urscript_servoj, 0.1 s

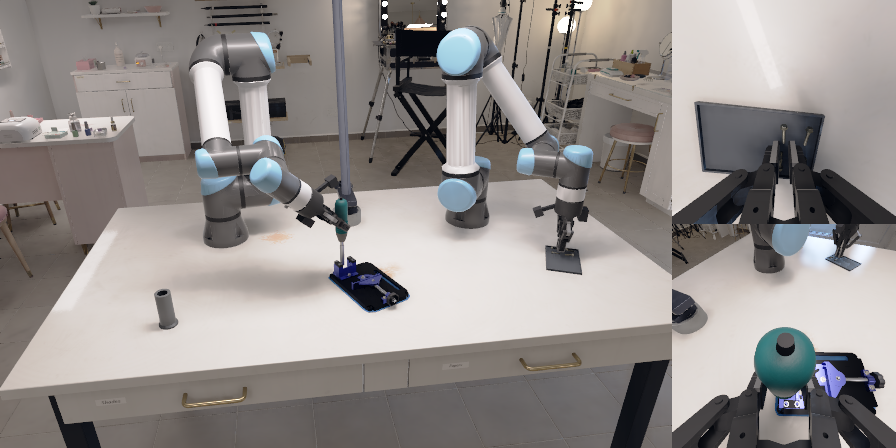R joints 8 -2 126 106 45 -115, 368 -71 175, -31 67 -67, 91 42 0, 35. L joints -56 -4 145 141 90 15, 350 608 42, 0 0 -100, -94 34 0, 10. Camera 1625 -211 785, -89 9 -44, 12 99 -3
servoj([0.1367, -0.0311, 2.1970, 1.8442, 0.7840, -2.0021]) # right
rq_move(151) # right
servoj([-0.9705, -0.0669, 2.5257, 2.4547, 1.5712, 0.2572]) # left
rq_move(225) # left

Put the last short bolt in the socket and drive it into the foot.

servoj([0.1339, -0.0295, 2.2015, 1.8480, 0.7839, -2.0055]) # right
rq_move(180) # right
